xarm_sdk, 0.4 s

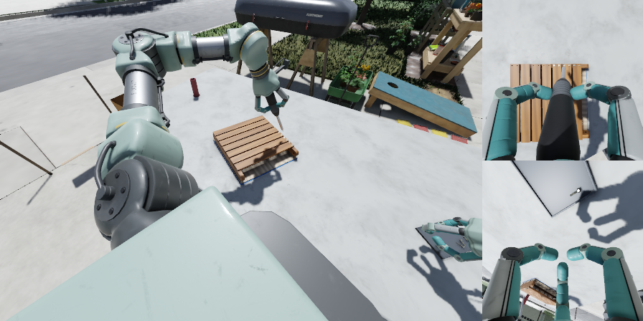R 598 -199 839, 14 39 -91, -99 4 -13, 16, tips 0 -16 133, 14 8 133, -14 8 133. L 529 407 1000, 44 -14 -89, 25 -93 27, 27, tips 0 21 131, 19 -14 133, -18 -11 132. Base. Head 50 50. Camera 75 60 1349, 41 49 -77, 77 -64 0
right.set_servo_cartesian([598.1, -198.8, 838.8, -171.6, 22.8, -88.9])
right.set_gripper_position(97)
right.move_thumb(0.0, -16.2, 133.0)
right.move_index(13.7, 7.8, 133.3)
right.move_middle(-14.1, 8.2, 132.8)
left.set_servo_cartesian([529.5, 407.0, 999.8, 163.0, -21.7, 21.7])
left.set_gripper_position(164)
left.move_thumb(0.0, 21.1, 131.4)
left.move_index(18.6, -13.6, 132.9)
left.move_middle(-18.2, -10.8, 131.8)
base.move(0.0, 0.0, 0.0)
head.move(50.1, 50.5)

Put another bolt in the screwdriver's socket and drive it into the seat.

right.set_servo_cartesian([622.6, -229.1, 831.8, -181.7, 10.7, -119.6])
right.set_gripper_position(98)
right.move_index(13.9, 7.8, 132.3)
right.move_middle(-14.2, 8.3, 132.7)
left.set_servo_cartesian([533.1, 463.1, 978.6, 163.8, -26.9, 14.6])
left.set_gripper_position(75)
left.move_thumb(0.0, 6.3, 119.9)
left.move_index(0.5, 0.4, 118.9)
left.move_middle(-0.4, 0.3, 117.9)
base.move(-0.1, 0.0, 0.0)
head.move(49.9, 50.5)
